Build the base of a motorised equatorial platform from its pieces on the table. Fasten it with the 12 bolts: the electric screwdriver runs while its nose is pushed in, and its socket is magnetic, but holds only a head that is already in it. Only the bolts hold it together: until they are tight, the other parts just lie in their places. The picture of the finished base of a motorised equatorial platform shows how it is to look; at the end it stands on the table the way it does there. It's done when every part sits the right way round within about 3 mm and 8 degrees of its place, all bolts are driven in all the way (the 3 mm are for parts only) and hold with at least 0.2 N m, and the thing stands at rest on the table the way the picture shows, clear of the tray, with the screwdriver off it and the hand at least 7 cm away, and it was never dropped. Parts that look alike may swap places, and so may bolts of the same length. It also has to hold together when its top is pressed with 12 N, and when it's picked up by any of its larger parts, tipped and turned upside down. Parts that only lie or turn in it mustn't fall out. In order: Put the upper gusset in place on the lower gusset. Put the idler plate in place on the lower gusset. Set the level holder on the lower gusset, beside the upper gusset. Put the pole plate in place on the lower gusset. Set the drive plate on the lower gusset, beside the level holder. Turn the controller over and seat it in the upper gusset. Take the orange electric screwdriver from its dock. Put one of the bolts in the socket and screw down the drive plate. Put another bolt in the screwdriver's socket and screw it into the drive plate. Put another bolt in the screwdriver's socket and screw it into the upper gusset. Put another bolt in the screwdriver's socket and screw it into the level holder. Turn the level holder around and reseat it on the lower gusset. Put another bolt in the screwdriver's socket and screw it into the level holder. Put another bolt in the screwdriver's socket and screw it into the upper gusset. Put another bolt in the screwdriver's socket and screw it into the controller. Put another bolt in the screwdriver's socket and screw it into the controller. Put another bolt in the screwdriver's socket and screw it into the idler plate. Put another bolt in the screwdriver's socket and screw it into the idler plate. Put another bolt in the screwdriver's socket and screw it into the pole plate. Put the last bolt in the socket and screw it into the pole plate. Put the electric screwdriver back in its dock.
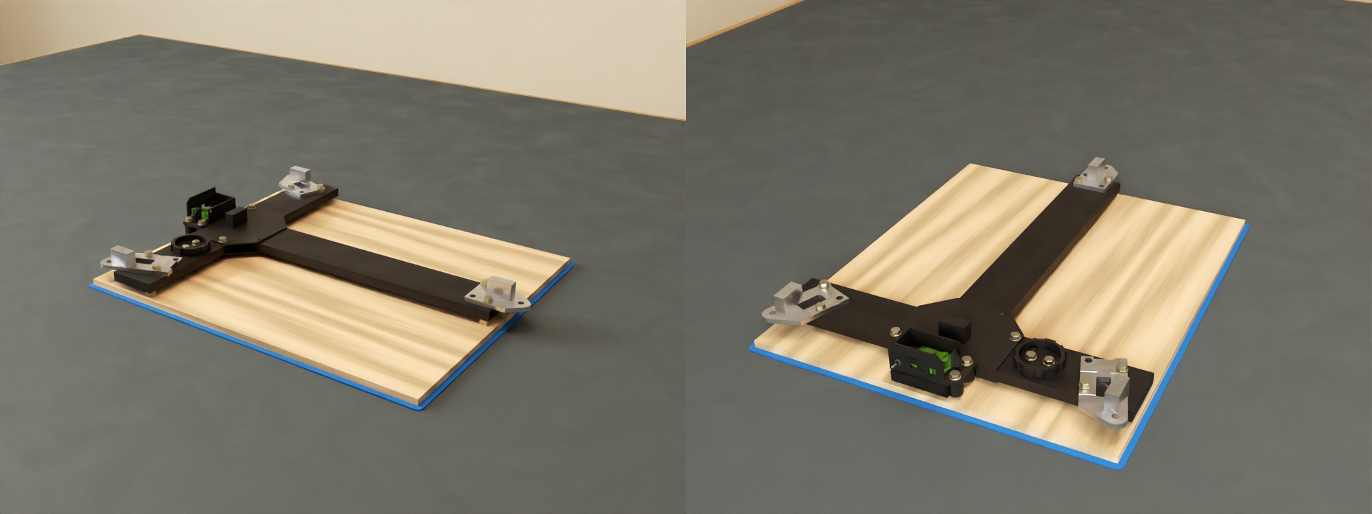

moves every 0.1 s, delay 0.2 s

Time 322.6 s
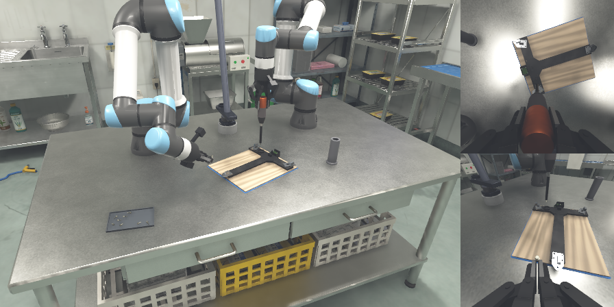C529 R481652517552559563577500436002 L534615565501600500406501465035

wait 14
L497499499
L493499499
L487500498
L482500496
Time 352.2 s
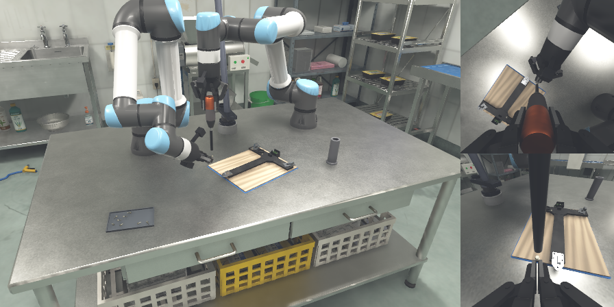C529 R481652517552559563577500436002 L483600519500600499403500526035

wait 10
L499503500
L499508499
L499512499
L500512500
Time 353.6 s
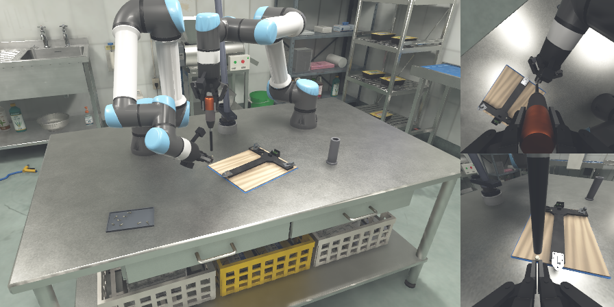C529 R481652517552559563577500436002 L482601519500600499404500526035

L500509500
L500505500
L500502500
hold
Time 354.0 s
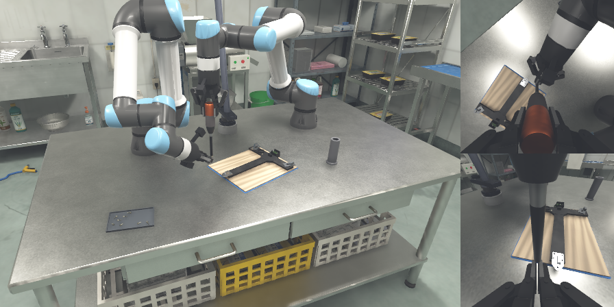C529 R481652517552559563577500436002 L482606519500600499404500526035

hold
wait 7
L500500500500493500500
L500500500500475500500
L500500500500460500500
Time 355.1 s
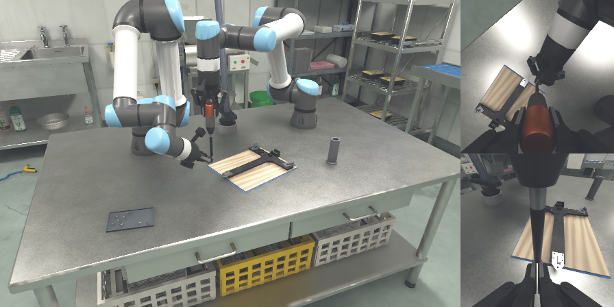C529 R481652517551559562577500436002 L482606519500600499403500525035

L499500500500455500500
L499500500500460500500
L500500500500477500500
L500500500500494501500
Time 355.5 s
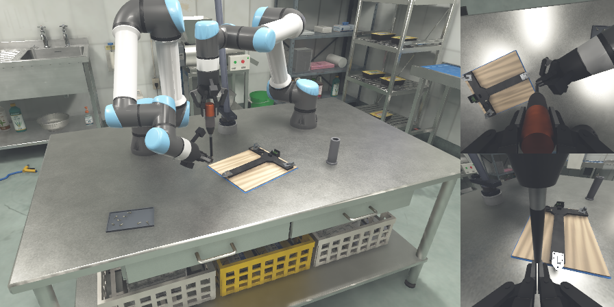C529 R481652517551559562577500436002 L482606519501600499405501468035

L500500500500510501500
L500500500500517500500
L500500500500505500500
L500501500500492500500
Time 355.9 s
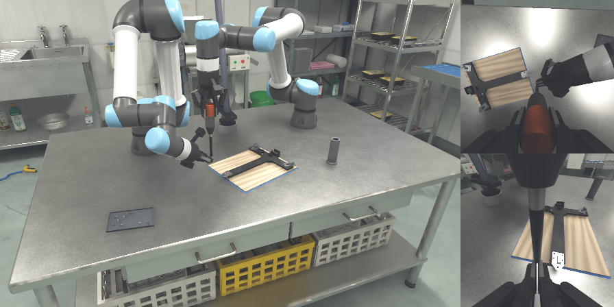C529 R481652517551559562577500436002 L482606519501600500406501465035

L500501500500494500500
L500501500500502500500
hold
hold
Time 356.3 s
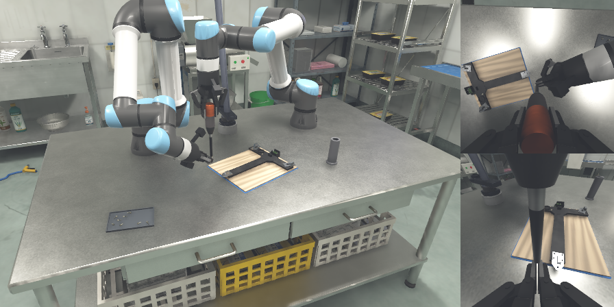C529 R481653517551559562577501436002 L482606519501600500407501463035

L500500500
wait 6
L500500500500497500500
L500500500500481500500
L500500500500463500500
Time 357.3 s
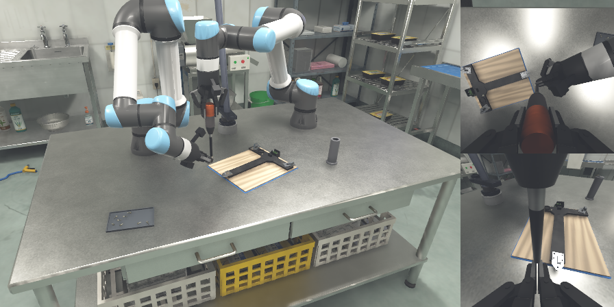C529 R481652517551559562577500436002 L482606519501600500407501464035

L500500500500456500500
L499500500500457500500
L499500500500470500500
hold
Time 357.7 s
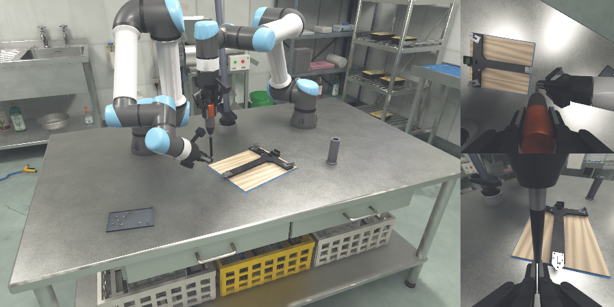C529 R481652517551559562577500436002 L482606519502600500439501421035

L500500500500507501500
L500500500500518501500
L500501500500509500500
L500501500500493500500
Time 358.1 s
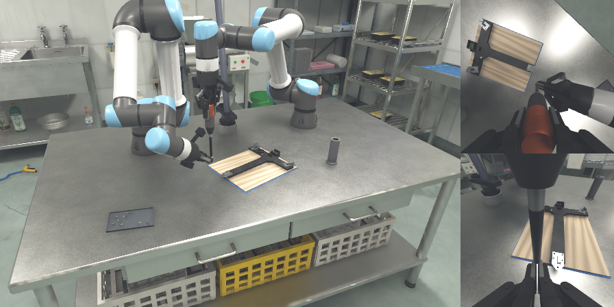C529 R481652517551559562577500436002 L482606519501600500446501416035

hold
L500500500500500500500
L500500500500503500500
L500501500500502500500
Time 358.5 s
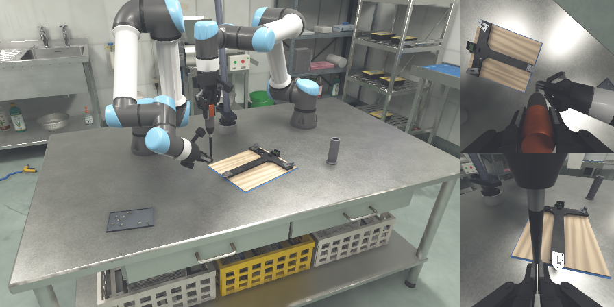C529 R481653517551559562577501436002 L482606519502600500447501415035

hold
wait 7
L500499500500501500500
L500497500500503500500
L500496500500507500500
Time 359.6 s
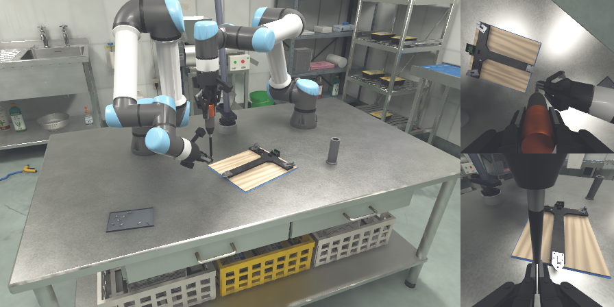C529 R481653517551559562577500436002 L482606519502600500445501416035

L500495500500512500500
L499495500500517500500
L500495500500522500500
L500495500500525500500
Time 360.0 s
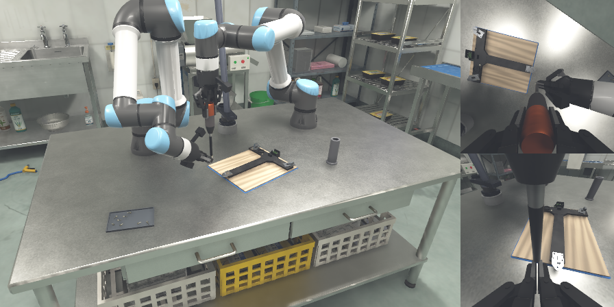C529 R481652517552559562577500436002 L482605519502600500436501423035

L500494500500527501500
L500494500500529500500
L500494499500528500500
L500495499500528500500
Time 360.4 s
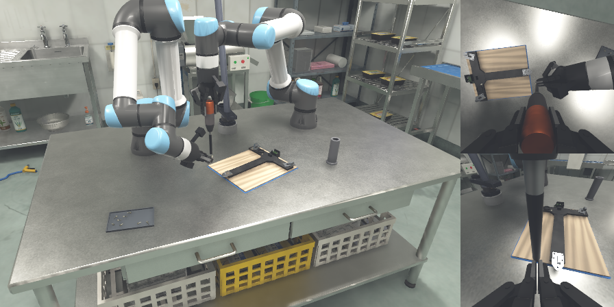C529 R481652517552559563577500436002 L482603519501600500412501452035

L500495500500528500500
L500495500500526500500
L500496500500522500500
L500497500500518500500
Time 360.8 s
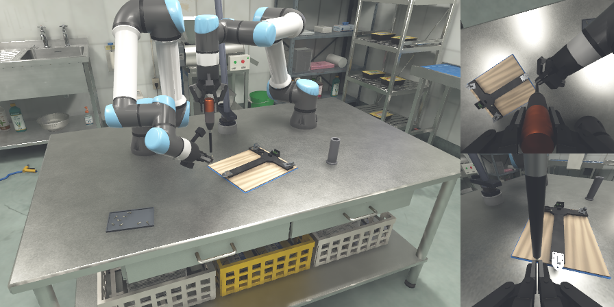C529 R481652517552559563577500436002 L482601518501600500400501494035

L500497500500514500500
L500497500500509500500
L500498500500504500500
hold
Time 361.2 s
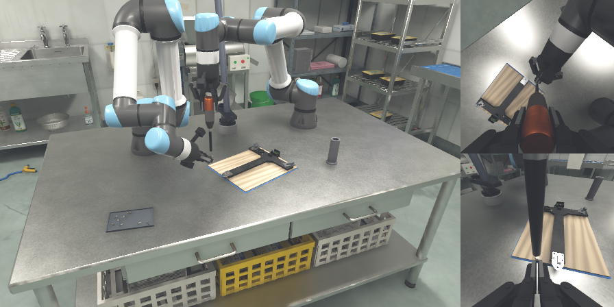C529 R481652517552559563577500436002 L482600518500600500403500523035

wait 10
L500500500
L501505500
L502510501
L501511501
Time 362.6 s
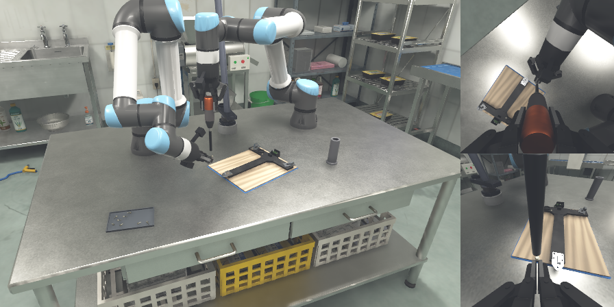C529 R481652517552559563577500436002 L482600518500600500403500526035

L500510500
L500507500
L500504500
R500499500
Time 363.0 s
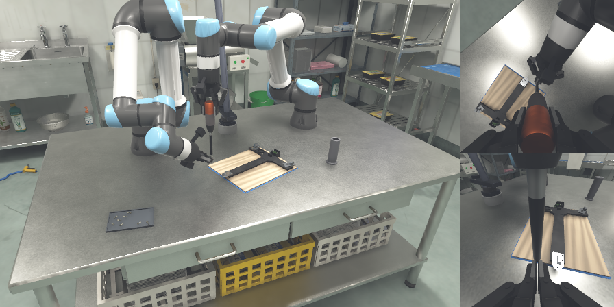C529 R480652517552559563577500436002 L482604519500600500403500526035

hold
hold
hold
hold
R500500500
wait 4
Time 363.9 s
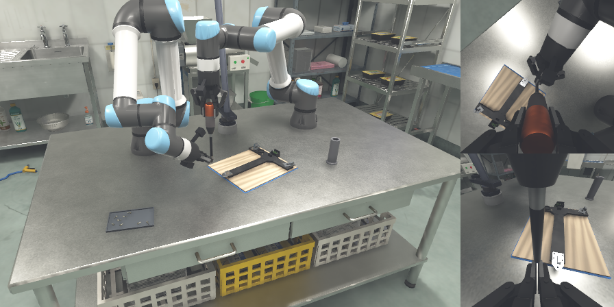C529 R481652517551559562577500436002 L482606519500600500403500526035

L500500500500491500500
L500500500500473500500
R500499500 L500500500500460500500
L500499500500455500500
L500500500500461500500
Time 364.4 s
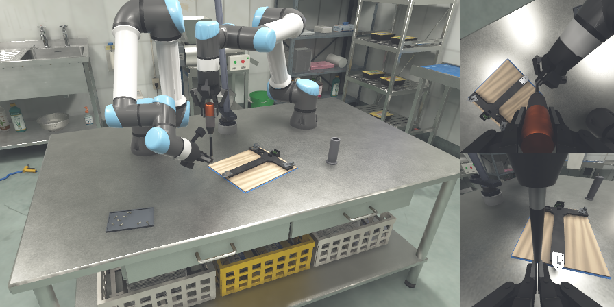C529 R481652517551559562577500436002 L482606519501600500400501499035

L500500500500478500500
L500500500500497500500
L500500500500512501500
L500500500500516501500
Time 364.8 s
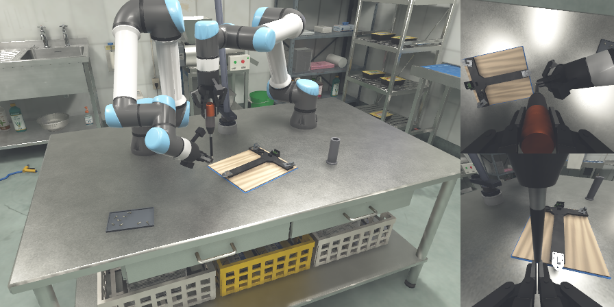C529 R481652517551559562577500436002 L482606519501600500411501455035

L500500500500503500500
L500500500500492500500
L500500500500495500500
L500500500500502500500
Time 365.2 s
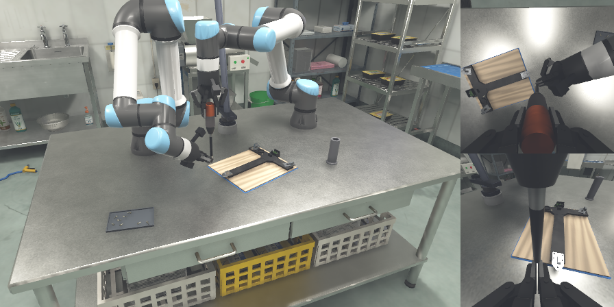C529 R481652517551559562577500436002 L482606519501600500407501464035

hold
hold
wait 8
L500500500500488500500
L500500500500469500500
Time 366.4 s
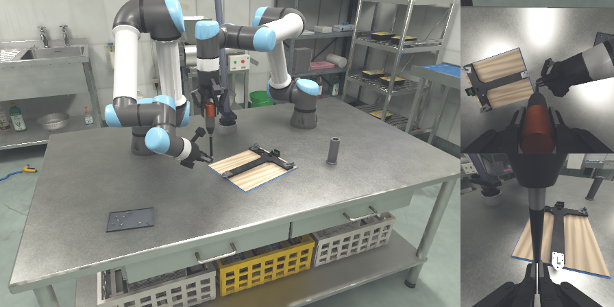C529 R481652517551559562577500436002 L482606519501600500407501464035

L500500500500458500500
L500500500500456500500
L499500500500464500500
L499500500500482500500
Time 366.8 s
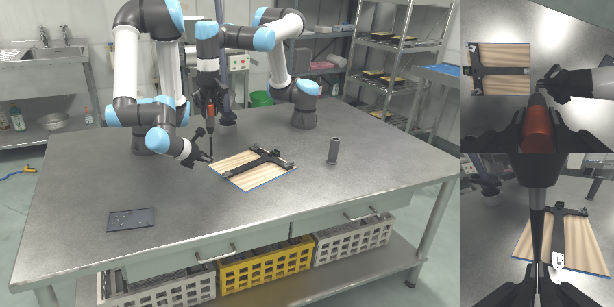C529 R481652517551559562577500436002 L482606519501600500428501431035

L500500500500500500500
L500500500500515501500
L500500500500514501500
L500501500500499500500
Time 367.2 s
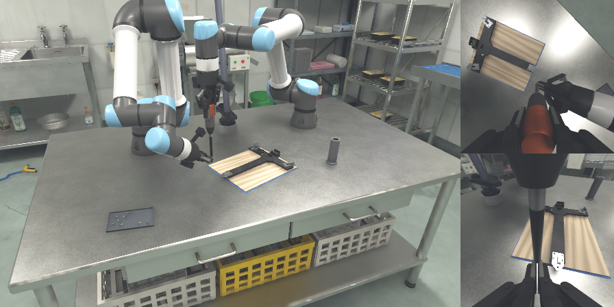C529 R481652517551559562577500436002 L482606519502600500452501412035

L500501500500492500500
L500501500500497500500
L500500500500503500500
hold
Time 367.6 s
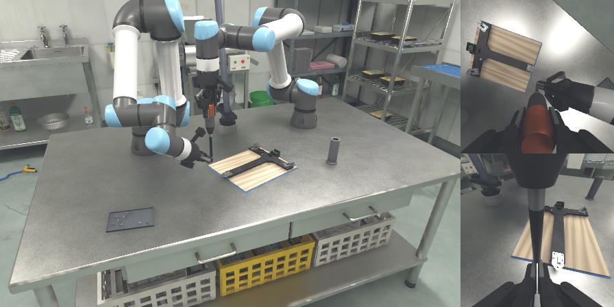C529 R481652517551559562577501436002 L482606519501600500448501415035

hold
hold
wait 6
L500500500500501500500
L500498500500503500500
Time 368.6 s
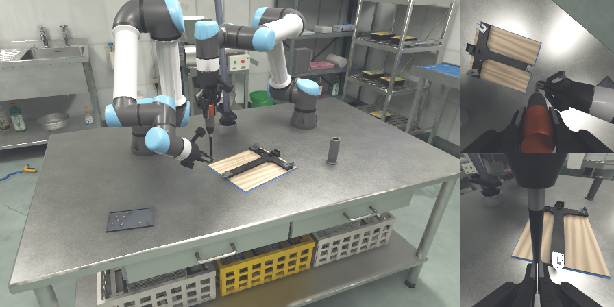C529 R481652517551559562577500436002 L482606519501600500445501416035

L500496500500506500500
L500496501500511500500
L500495501500516500500
L500495500499521500500
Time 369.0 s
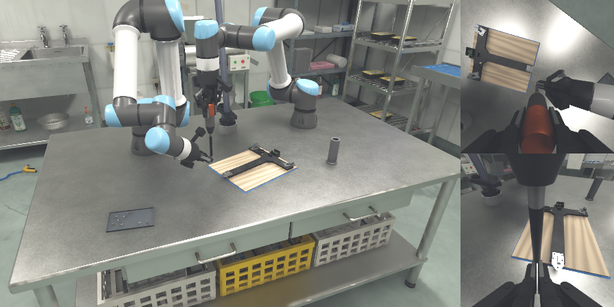C529 R481652517552559562577500436002 L482605519501600500439501421035

L499495500500526500500
L499495500500528500500
L500494500500528500500
L500494500500528500500
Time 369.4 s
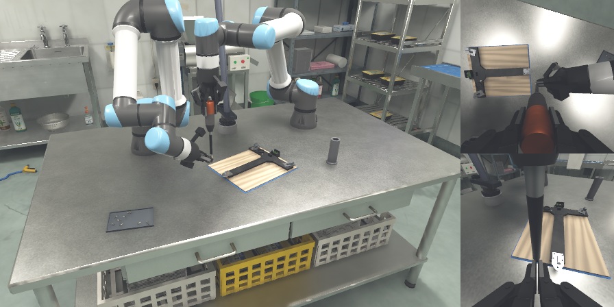C529 R481652517552559563577500436002 L482604519501600500416501446035

L500495499500528500500
L500495499500528500500
L500494500500527500500
L500495501500523500500
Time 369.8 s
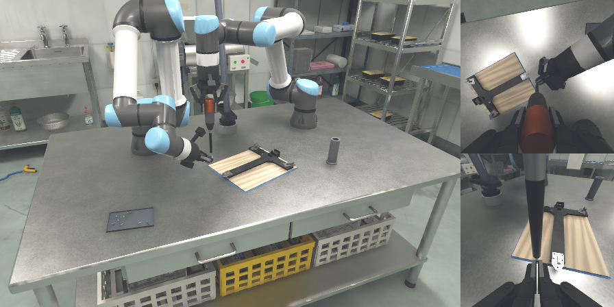C529 R481652517552559563577500436002 L482602519501600499401501487035

L500496501500518500500
L500496500500514500500
L500496500500510500500
hold
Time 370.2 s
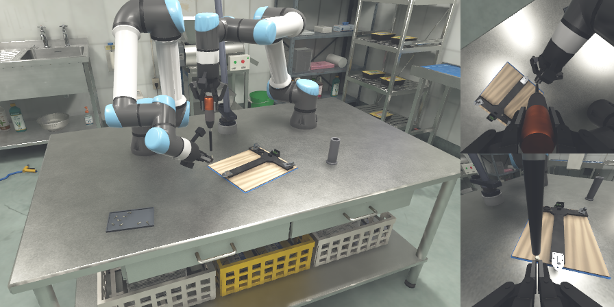C529 R481652517552559563577500436002 L482600519500600499401500517035

L500499500500501500500
hold
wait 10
L500502499
L500508498
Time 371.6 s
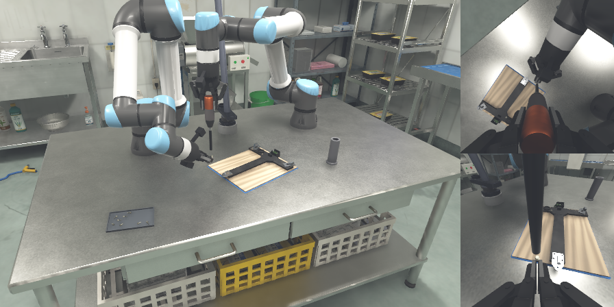C529 R481652517552559563577500436002 L482599519500600499403500526035

L501512498
L500512500
L500509500
L500505500
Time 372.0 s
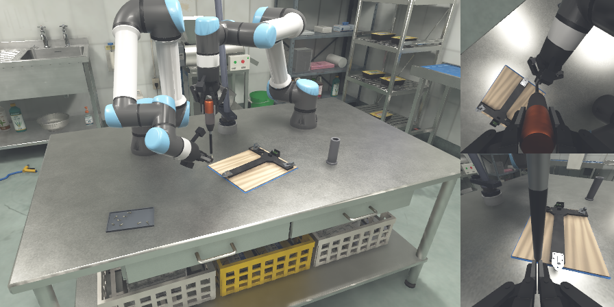C529 R481652517552559563577500436002 L482604518500600500403500526035

L500502500
hold
R500500500
hold
hold
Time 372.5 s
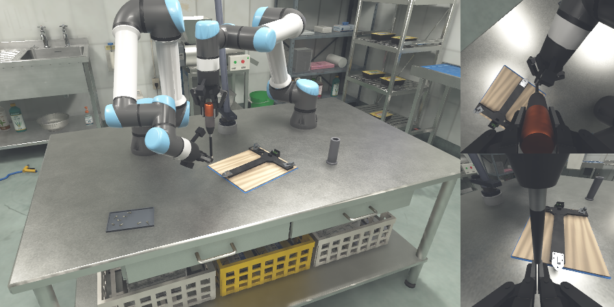C529 R481652517551559562577500436002 L482606518500600499403501526035

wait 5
L500500500500494500500
L500500500500477500500
L500500500500462500500
L500500500500456500500
L500500500500458500500
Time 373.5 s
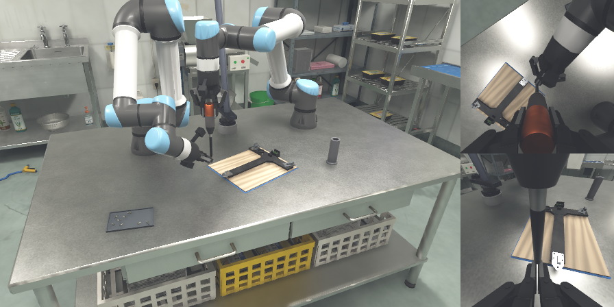C529 R481652517551559562577500436002 L482606518501600499401501510035

L499500500500473500500
L499500500500493501500
L500500500500510501500
L500500500500517500500
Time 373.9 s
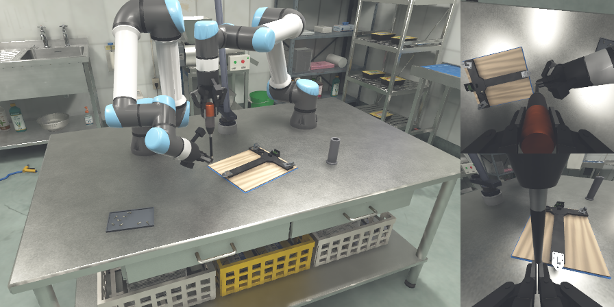C529 R481652517551559562577500436002 L482606518502600500411501455035

L500501500500506500500
L500501500500492500500
L500500500500494500500
L500500500500502500500
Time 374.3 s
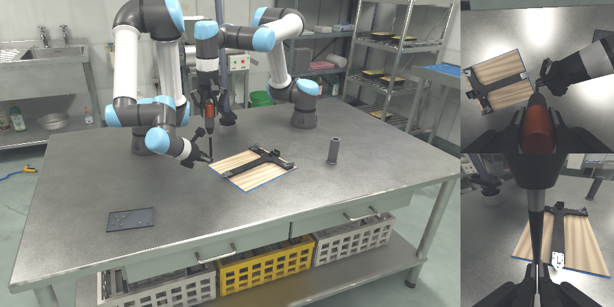C529 R481652517551559562577500436002 L482606518501600500406501467035

hold
hold
hold
hold
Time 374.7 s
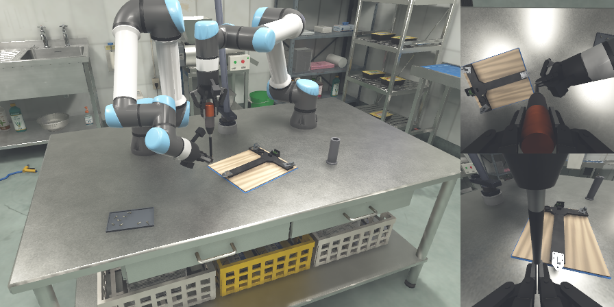C529 R481652517551559562577500436002 L482606518501600500407501464035

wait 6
L500500500500486500500
L500500500500467500500
L500500500500457500500
L500500500500456500500
L500500500500466500500
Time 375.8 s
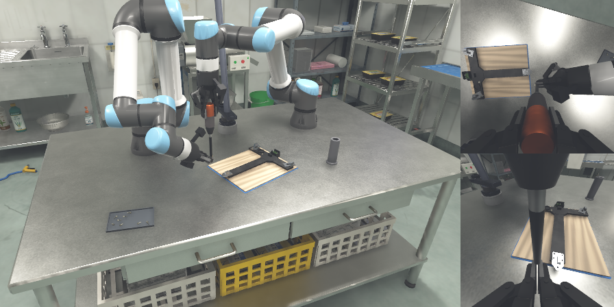C529 R481652517551559562577500436002 L482606518501600500424501436035

L500500500500484500500
L500501500500502500500
L500501500500516500500
L500501500500513500500
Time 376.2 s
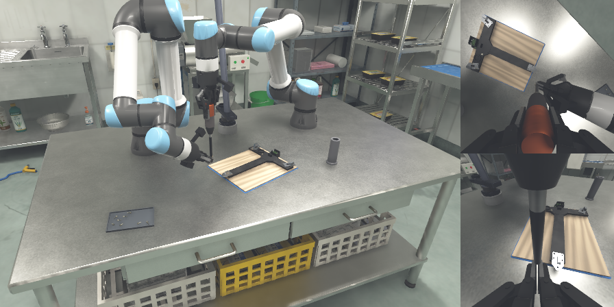C529 R481652517551559562577500436002 L482606518502600500454501411035

L500500500500497500500
L500501500500492500500
L500501500500498500500
L500501500500503500500
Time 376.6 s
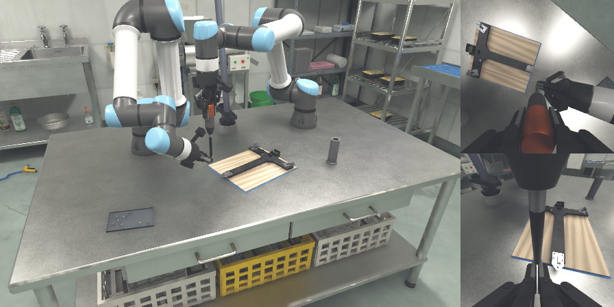C529 R481652517551559562577500436002 L482606518502600500447501415035

hold
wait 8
L500500501
L500498501500503500500
L499496501500506500500
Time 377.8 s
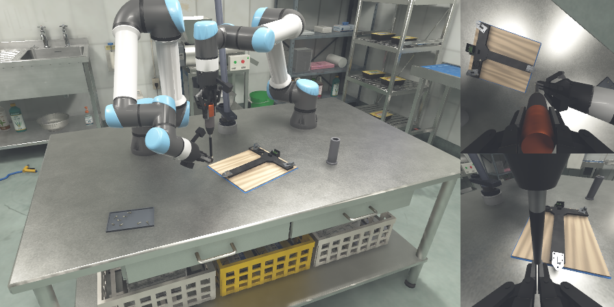C529 R481653517551559562577500436002 L482606518502600500446501416035

L500496500500511500500
L500496499500516500500
L500495499500521500500
L500494499500525500500
